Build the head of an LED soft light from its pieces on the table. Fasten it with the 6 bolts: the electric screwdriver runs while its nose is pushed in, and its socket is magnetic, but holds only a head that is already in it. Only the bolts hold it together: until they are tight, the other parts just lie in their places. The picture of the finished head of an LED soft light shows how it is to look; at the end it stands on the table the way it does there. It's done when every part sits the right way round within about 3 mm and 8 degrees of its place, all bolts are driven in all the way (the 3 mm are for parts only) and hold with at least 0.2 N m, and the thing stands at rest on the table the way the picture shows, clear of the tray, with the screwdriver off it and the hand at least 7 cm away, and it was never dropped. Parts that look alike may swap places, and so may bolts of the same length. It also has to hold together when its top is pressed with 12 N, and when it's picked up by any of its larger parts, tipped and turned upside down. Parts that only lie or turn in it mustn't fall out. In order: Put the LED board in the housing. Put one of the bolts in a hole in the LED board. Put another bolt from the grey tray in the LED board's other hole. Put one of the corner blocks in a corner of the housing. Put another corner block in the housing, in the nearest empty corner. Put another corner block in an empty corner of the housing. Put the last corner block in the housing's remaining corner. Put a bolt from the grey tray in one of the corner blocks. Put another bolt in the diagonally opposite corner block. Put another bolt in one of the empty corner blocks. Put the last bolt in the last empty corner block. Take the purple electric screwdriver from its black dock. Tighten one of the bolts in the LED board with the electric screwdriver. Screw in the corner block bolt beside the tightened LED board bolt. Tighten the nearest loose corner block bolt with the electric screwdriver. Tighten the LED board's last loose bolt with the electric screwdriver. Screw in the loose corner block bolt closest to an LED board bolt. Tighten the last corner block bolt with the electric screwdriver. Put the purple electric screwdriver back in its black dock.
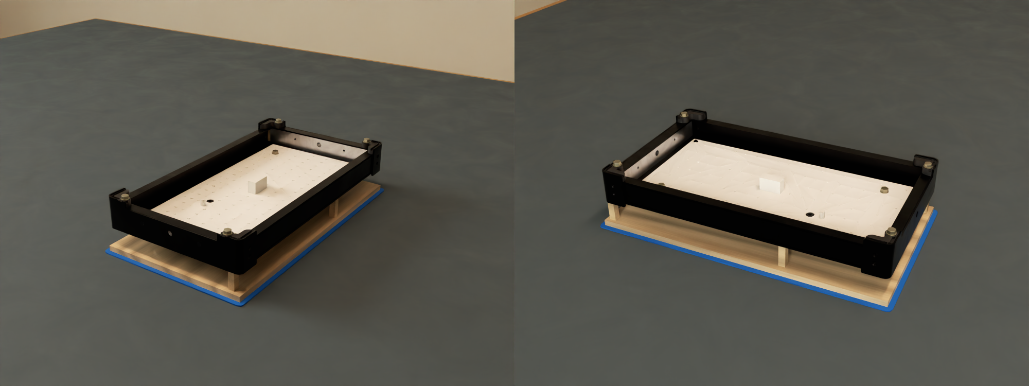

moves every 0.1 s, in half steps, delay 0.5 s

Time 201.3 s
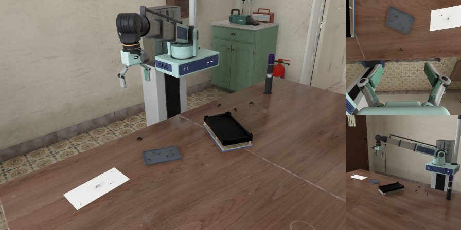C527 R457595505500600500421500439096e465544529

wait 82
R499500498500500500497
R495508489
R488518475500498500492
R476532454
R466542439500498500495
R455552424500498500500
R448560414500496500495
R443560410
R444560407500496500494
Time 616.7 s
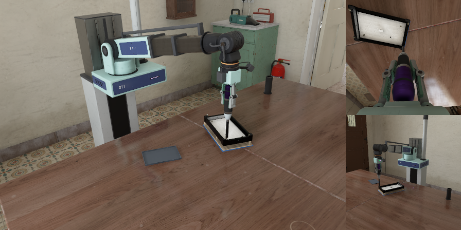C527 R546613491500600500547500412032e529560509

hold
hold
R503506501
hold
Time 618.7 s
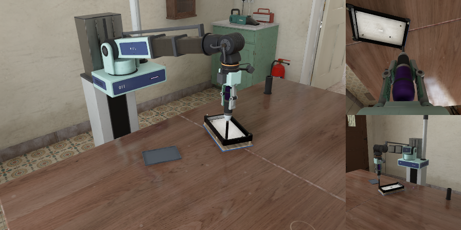C527 R546614491499600499547500412032e529561509

hold
R503508501
hold
hold
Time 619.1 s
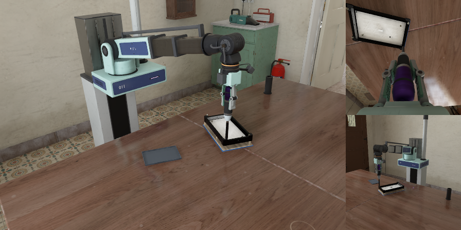C527 R546615491499600499547500412032e529561509

hold
hold
hold
R503508501
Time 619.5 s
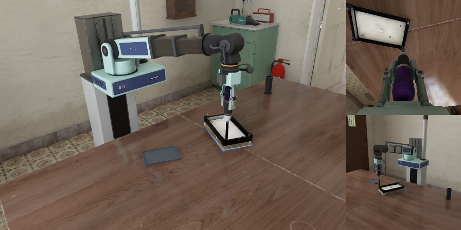C527 R546615491499600499547499412032e529561509

hold
hold
R503506501
hold
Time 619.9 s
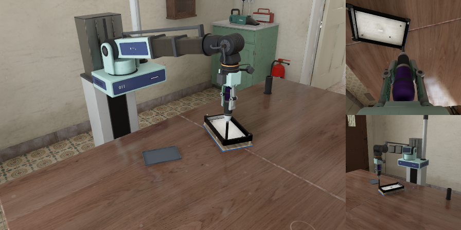C527 R546615491499600499547500412032e529562509

hold
hold
hold
hold
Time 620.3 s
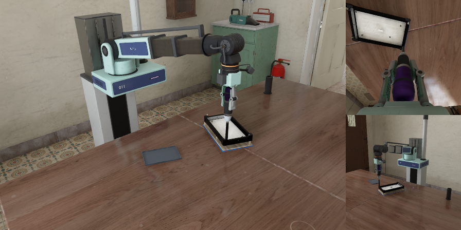C527 R546615491499600499547500412032e529562509

hold
hold
hold
hold
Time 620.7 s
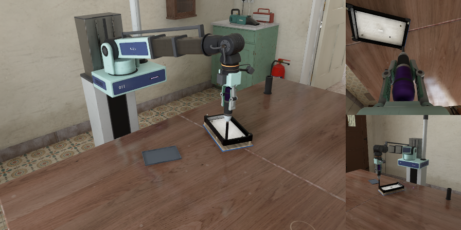C527 R546615491499600499547500412032e529562509

hold
hold
R501502502
R503500501
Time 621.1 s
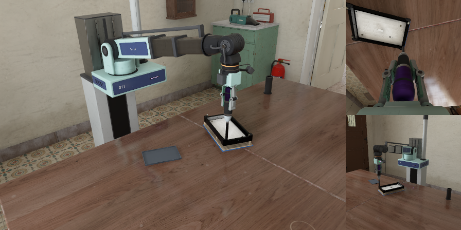C527 R546615491499600499547500412032e529562509

R503498501
R503496501
R503494501
R503490501
R503484501
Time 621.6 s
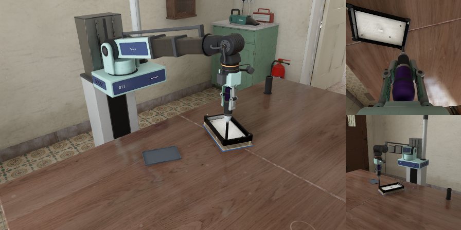C527 R546615491499600499547500412032e529561509

R504476503
R506470504
R506472504
R513474505
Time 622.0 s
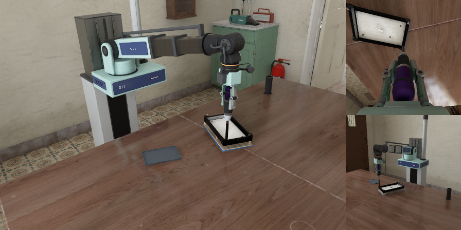C527 R546614491499600499547500412032e529561509

R511480504
R508488503
hold
hold
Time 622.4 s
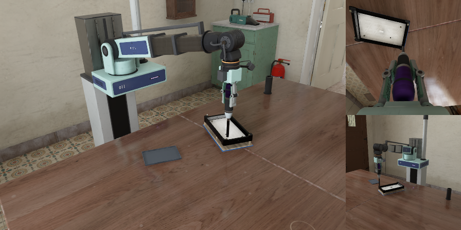C527 R547611491500600500547500412032e529557509

hold
hold
hold
hold
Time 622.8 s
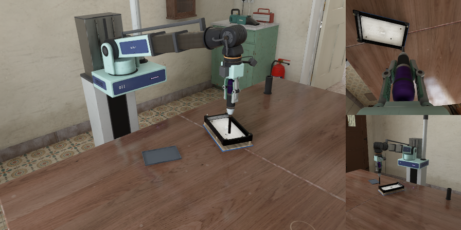C527 R549608492500600500547500412032e531555510

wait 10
R496502500
R491508500
R488514499
R488514499
R490506498
hold
hold
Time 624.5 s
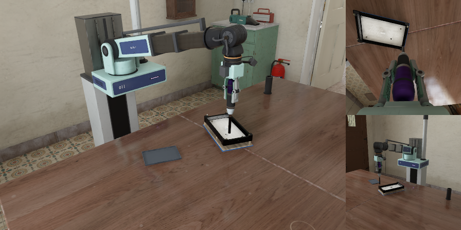C527 R548609492500600500547500412032e530556510

R500500500
hold
hold
R500500500
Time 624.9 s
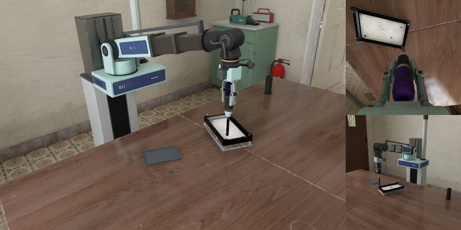C527 R546610492500600500547500412032e529558509

hold
hold
hold
hold
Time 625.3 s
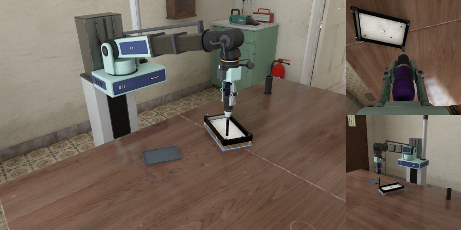C527 R546611492500600500547500412032e529558509

hold
hold
hold
hold
hold
R501500502
hold
R500502500
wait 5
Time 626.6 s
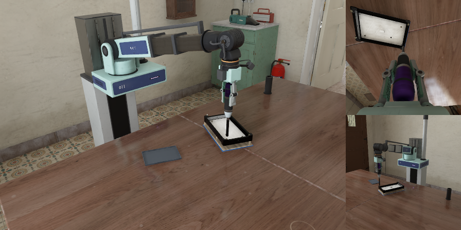C527 R546611492500600500547500412032e529558510

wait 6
R498500501
hold
hold
hold
R501500502
hold
hold
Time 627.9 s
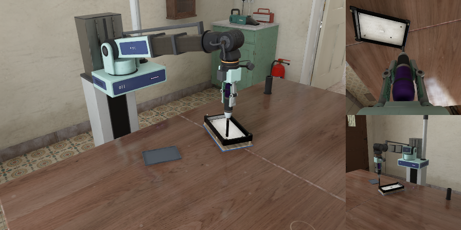C527 R546612492500600500547500412032e529559509

R500498500
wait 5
R500500500
hold
R500502500
hold
hold
hold
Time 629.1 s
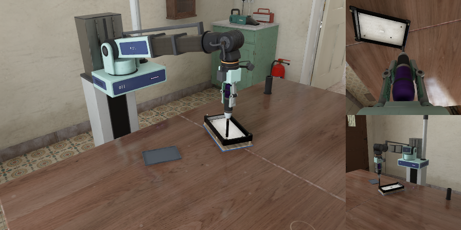C527 R546612492500600500547500412032e529559510

hold
hold
hold
hold
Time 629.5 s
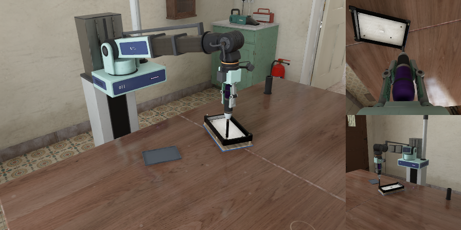C527 R546613492500600500547500412032e529560510

hold
hold
hold
R500500500
hold
R500502500
hold
R500502500
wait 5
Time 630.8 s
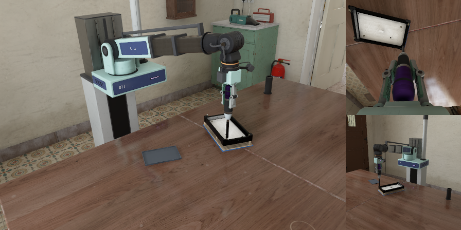C527 R546613492500600500547500412032e529560509

hold
hold
R500500500
R498504496
R497508495
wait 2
R499506498
hold
R503508501
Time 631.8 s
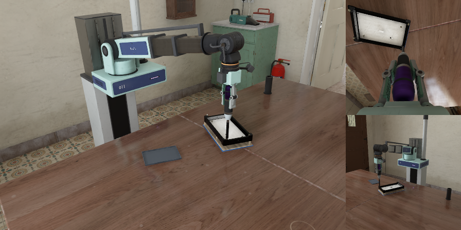C527 R546614491500600500547500412032e529561509

hold
hold
hold
R500506500
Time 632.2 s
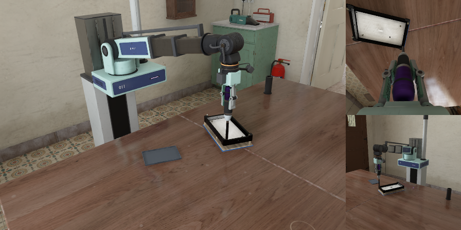C527 R546614491500600499547500412032e529561509

hold
R503508501
hold
R504506503
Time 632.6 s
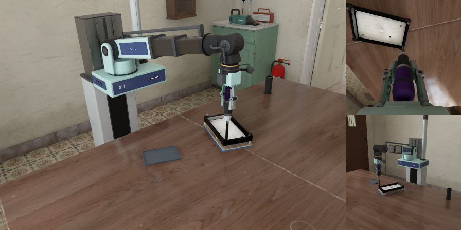C527 R546615491500600500548500412032e529561509

R504506503
R504508503
hold
hold
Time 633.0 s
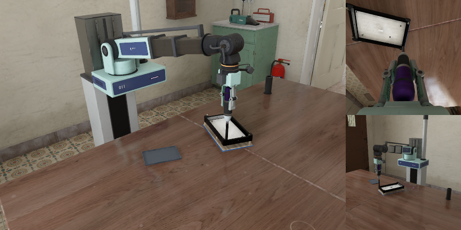C527 R546615491500600500547500412032e529562509

R503508501
hold
hold
R503508501
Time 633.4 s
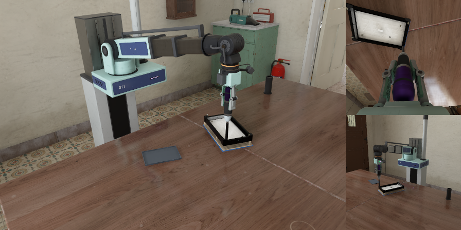C527 R546615491499600499547499412032e529562509

hold
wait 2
R503510501
hold
hold
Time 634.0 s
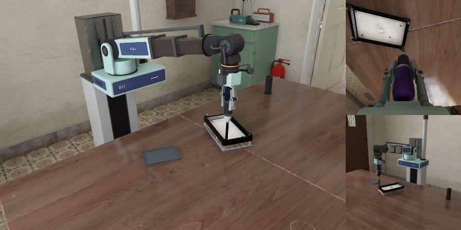C527 R546615491499600499547499412032e529562509

R503508501
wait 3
R503510501
hold
hold
R503508501
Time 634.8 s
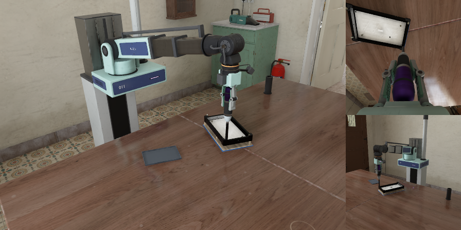C527 R546615491499600499547499412032e529562509

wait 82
R501502502
R501492502
R499476503
R501458506
R496454529
R490464562
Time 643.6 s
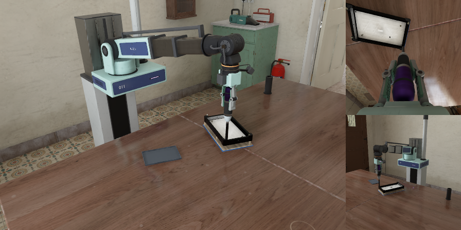C527 R546615491499600499547499412032e529562509

R484482592
R483488608
R482490611
R483492612
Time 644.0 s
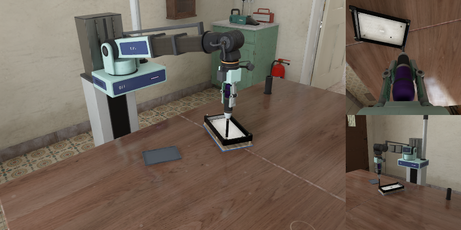C527 R546609494500600500547500412032e528557510

R483494612
R481496609
R482496600
R483498588
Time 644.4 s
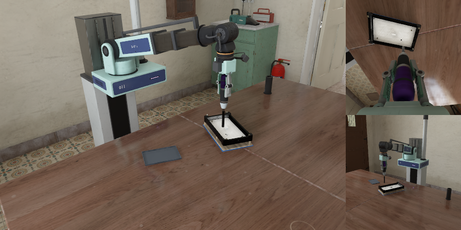C527 R543607510500600499547499412032e525555526

R486502569
R490506549
R493506528
R497504512
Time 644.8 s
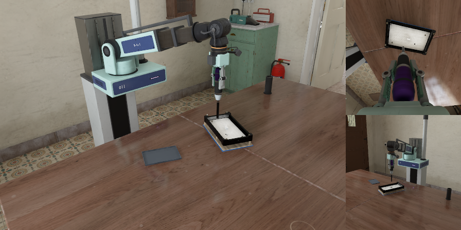C527 R540606529500600499547499412032e521555544

hold
hold
hold
hold
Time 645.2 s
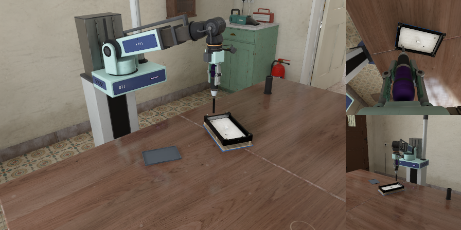C527 R538607539500600500547500412032e518556553

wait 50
R498500501
R497512499
R496524500
R493534499
R493532499
R493522499
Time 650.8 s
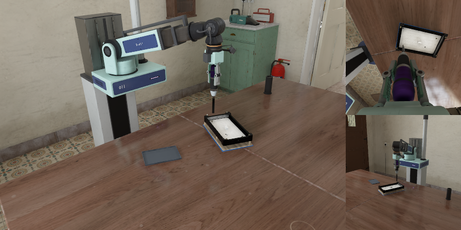C527 R538608539500600500547500412032e518556553

R496512500
R497508499
R500508500
R500506500
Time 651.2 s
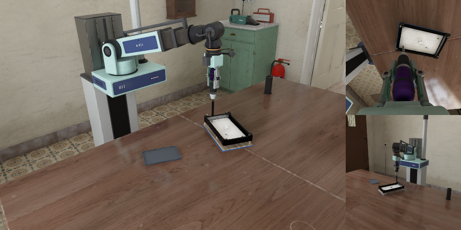C527 R537613539500600500547500412032e517561553

R500500500
hold
hold
R500498500
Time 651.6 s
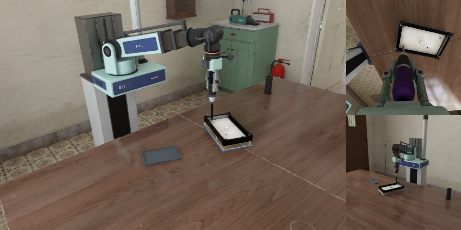C527 R537615539500600500547500412032e516563553

hold
R500500500
hold
hold
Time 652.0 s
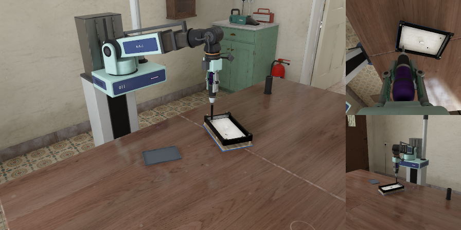C527 R537616539500600500547500412032e516563553

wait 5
R498500501
R498502501
hold
R500502500
hold
hold
hold
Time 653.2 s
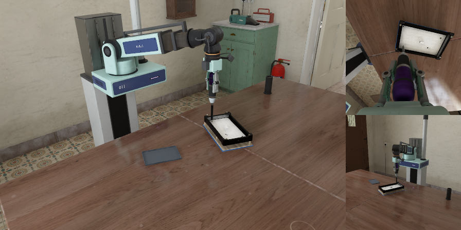C527 R537616539500600500547500412032e516564553

hold
hold
hold
hold
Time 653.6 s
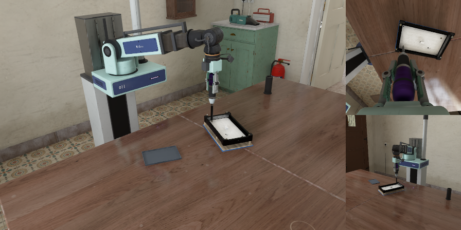C527 R537617539500600500547500412032e516564553

hold
R500500500
hold
hold
hold
R500500500
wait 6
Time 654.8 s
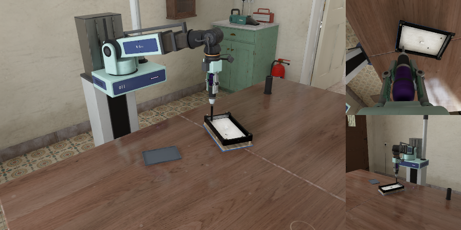C527 R537617539500600500547500412032e516564553

hold
hold
R501500502
hold
R500502500
hold
hold
R500500500
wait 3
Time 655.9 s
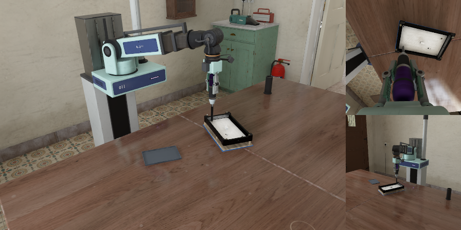C527 R537618539500600500547500412032e516565553

hold
hold
hold
hold
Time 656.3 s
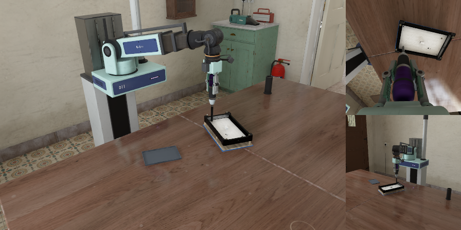C527 R537618539500600500547500412032e516565553

hold
R501502502
R501504502
R501506502
hold
R500506500
hold
R502506499
R501506497
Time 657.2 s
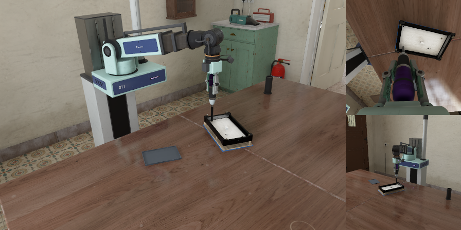C527 R537618539500600499547499412032e516565553

R501504497
R501506497
R502506499
R503506501
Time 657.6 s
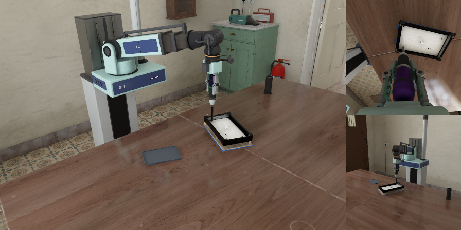C527 R537619539501600500547499412032e516566553

R504506503
R502506504
R500506504
R497506504
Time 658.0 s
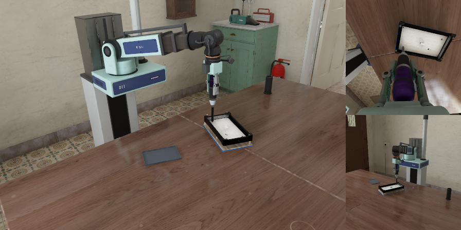C527 R537619539501600500547500412032e517566552

R496506502
R496506500
R495506498
hold
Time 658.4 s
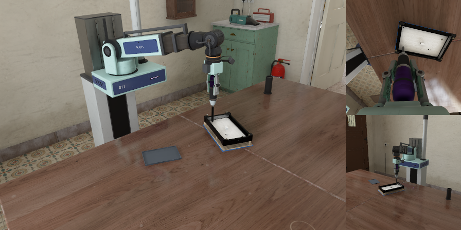C527 R538619539500600499547499412032e517566553

R499508498
hold
hold
hold
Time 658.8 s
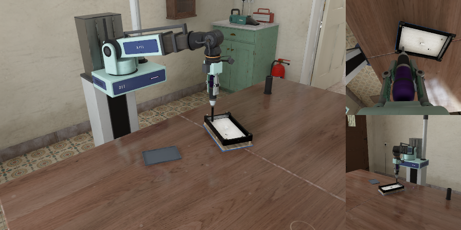C527 R537619539501600499547499412032e516566554

R500506500
R500508500
hold
hold
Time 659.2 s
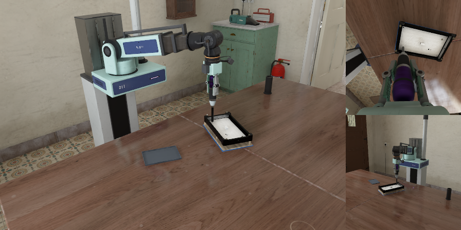C527 R537620539501600500547499412032e516566553

hold
hold
hold
R500508500
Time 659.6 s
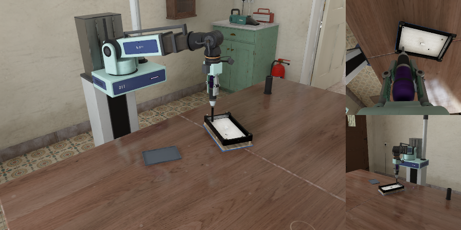C527 R537620539501600500547499412032e516567553

hold
hold
hold
hold
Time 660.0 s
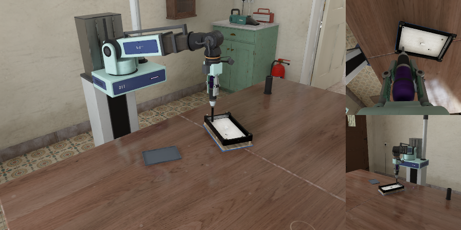C527 R537620539501600500547499412032e517567553

hold
hold
R499508498
hold
